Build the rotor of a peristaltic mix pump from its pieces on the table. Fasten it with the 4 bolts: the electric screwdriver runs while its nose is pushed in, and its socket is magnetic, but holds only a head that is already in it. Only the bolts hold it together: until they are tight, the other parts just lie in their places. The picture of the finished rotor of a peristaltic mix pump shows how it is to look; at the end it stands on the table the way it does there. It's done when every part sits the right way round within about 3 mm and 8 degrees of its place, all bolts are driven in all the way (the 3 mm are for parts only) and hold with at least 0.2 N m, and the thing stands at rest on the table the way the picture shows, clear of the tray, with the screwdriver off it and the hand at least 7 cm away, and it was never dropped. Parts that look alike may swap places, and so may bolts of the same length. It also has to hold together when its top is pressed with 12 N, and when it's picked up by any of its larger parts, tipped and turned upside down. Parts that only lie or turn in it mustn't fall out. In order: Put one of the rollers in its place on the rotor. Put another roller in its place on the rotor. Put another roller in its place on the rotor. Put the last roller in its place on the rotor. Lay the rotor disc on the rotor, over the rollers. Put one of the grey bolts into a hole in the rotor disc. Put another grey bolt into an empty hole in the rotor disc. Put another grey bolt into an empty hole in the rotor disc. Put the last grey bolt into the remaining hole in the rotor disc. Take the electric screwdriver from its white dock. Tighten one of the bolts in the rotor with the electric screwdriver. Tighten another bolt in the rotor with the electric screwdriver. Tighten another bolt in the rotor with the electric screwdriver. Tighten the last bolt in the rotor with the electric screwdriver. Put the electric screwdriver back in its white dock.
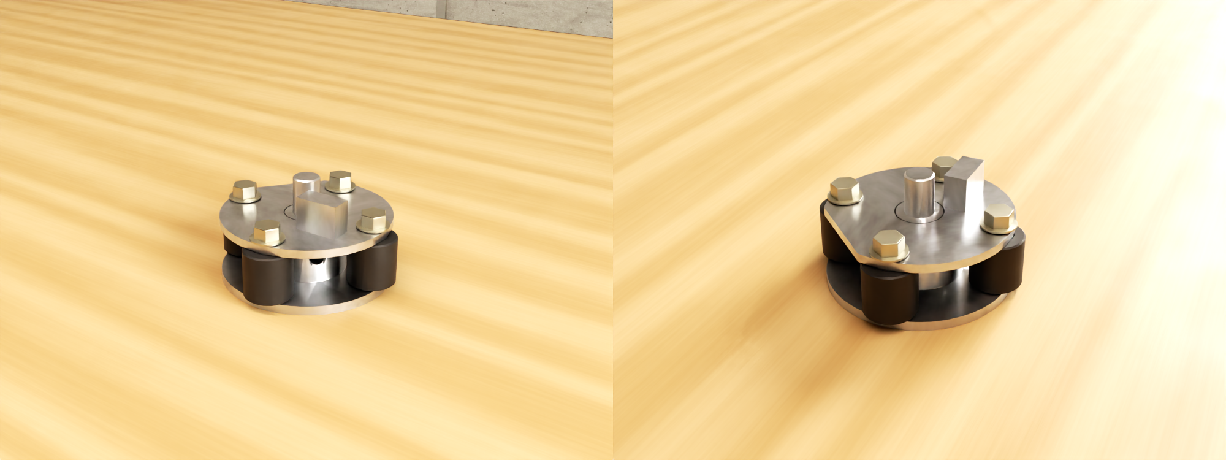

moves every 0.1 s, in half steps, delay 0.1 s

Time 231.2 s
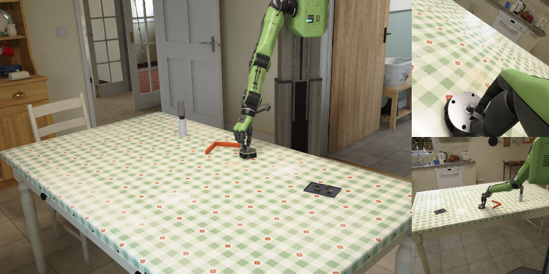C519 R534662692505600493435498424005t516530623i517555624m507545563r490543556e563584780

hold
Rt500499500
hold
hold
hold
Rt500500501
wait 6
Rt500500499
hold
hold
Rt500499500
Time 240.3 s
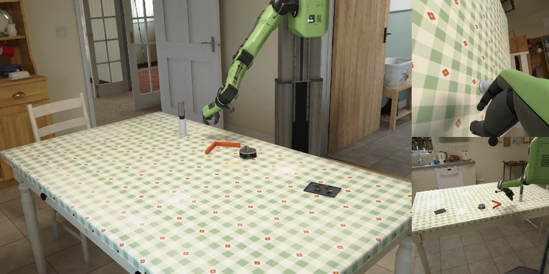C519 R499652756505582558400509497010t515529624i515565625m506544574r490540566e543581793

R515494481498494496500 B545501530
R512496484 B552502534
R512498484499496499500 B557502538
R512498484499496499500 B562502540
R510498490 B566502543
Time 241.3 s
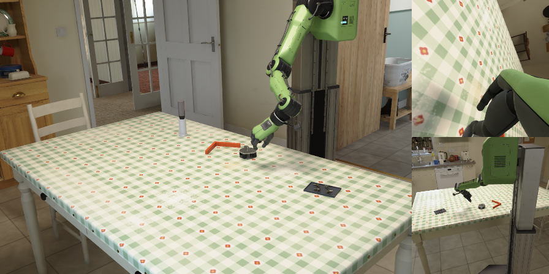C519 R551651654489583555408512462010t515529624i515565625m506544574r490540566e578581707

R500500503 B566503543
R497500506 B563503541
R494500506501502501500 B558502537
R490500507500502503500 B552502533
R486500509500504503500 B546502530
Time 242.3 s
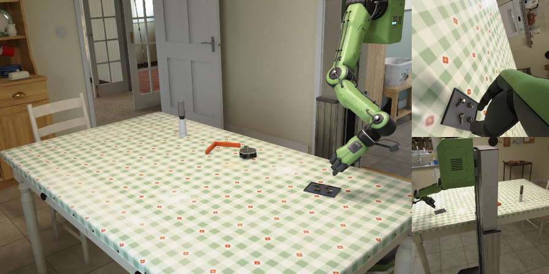C519 R608652588475582552418510444010t515529624i515565625m506544574r490540566e624581645

R479502510499504504500
R482502510
hold
R500500500
R501500499
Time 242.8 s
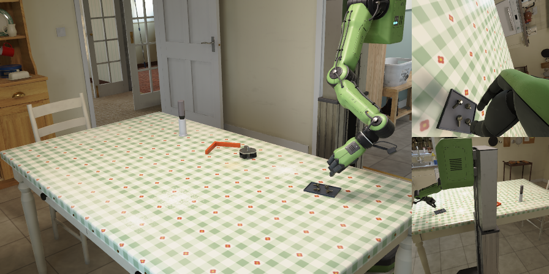C519 R605653589474581552416508446010t515529624i515565625m506544574r490540566e624581644

R500500500500502500500
R499500501
R499500501
hold
B500500500
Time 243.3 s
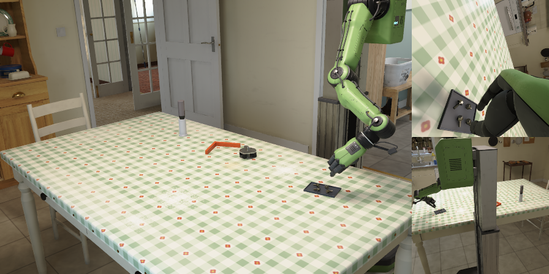C519 R605653589474581552416508446010t515529624i515565625m506544574r490540566e624581643

hold
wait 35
R499502501
R489510512499502501500
R477520525499506504500
R464530535497508506500
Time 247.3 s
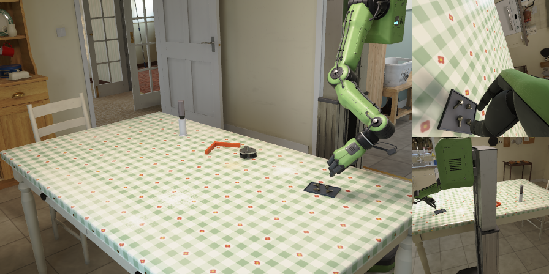C519 R604654590474581552416507447010t515529624i515565625m506544574r490540566e624581644

R457536539494510506500
R461536538493510504500
R468532531494508503500
R483528517493504499500
R492526509491500497500
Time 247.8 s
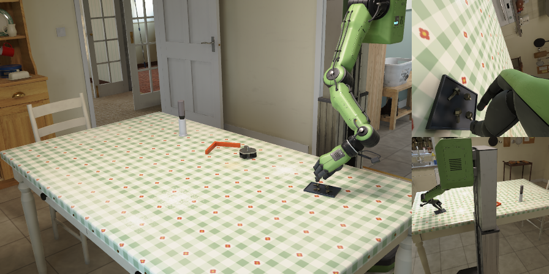C519 R595663599474582551411501454010t515529624i515565625m506544574r490540566e621582648

R497522503491500497500
R499518501493500496500
R500510500
hold
R501502501t500501500
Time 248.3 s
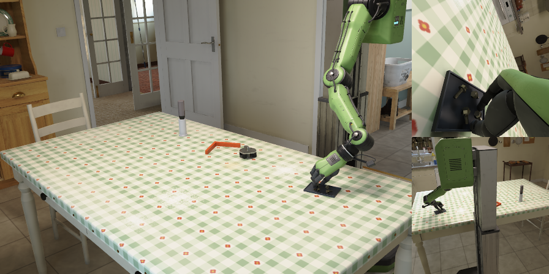C519 R593668599476586546411500454009t515530624i515564625m506544574r490540566e621583650

Rt500504499i500496499m500500499r500500499
Rt501504499m500500497r500500497
hold
Rm500500497r500500497
R500500500m500500497r500500497
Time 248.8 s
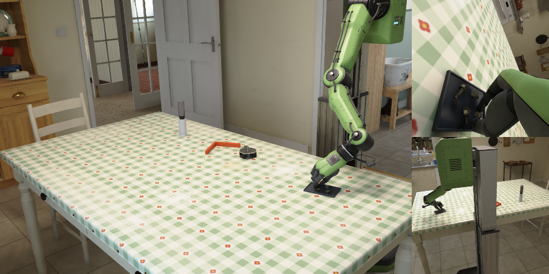C519 R594668599477586546411500454005t515533623i515562624m506544571r490541563e621583650

R500498500t500501500m500500497r500501498
Rr500501498
hold
hold
R500498500500500500500t500499500i500501500r500500501
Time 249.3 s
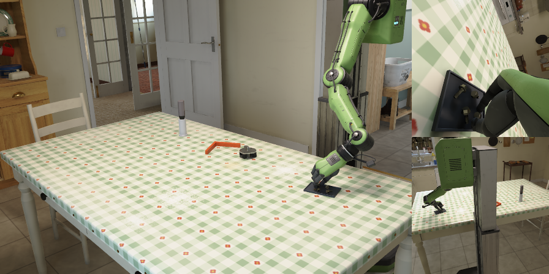C519 R594668600476586546411500454004t515534623i516561624m506544568r490542560e621583650

Rt500498501m500500501r500499502
Ri500502501m500500502
Rt500497501i499503501m500500502r500499505
Rm500500502
Rt500498500m500500502
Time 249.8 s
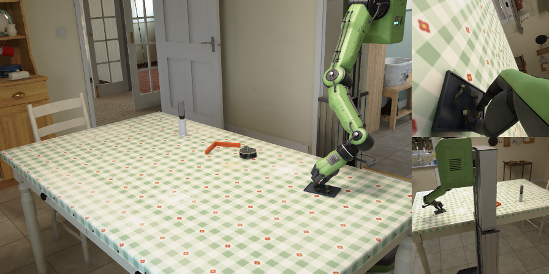C519 R593668599476586546411500454008t515531624i515564625m506544570r490540564e621583650

Rm500500502
Rm500500502
Rm500500502
Rm500500502
Rm500500502
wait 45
R497500500501502501500
hold
R497498497
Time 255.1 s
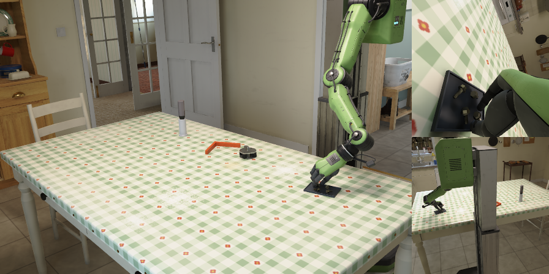C519 R593668600477585547411501454009t515530624i515564625m506543574r490540566e622583649

R496494496
R494494494501500501500
R496496496
R499498499
R501500501
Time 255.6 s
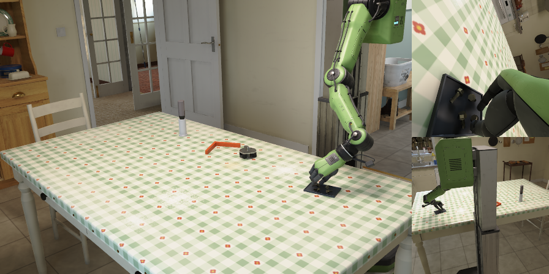C519 R592667598476585547411500455009t515530624i515564625m506543574r490540566e622583648

R506502503
R507504501499500499500
R504504501
R501502501497500500500
R500502500
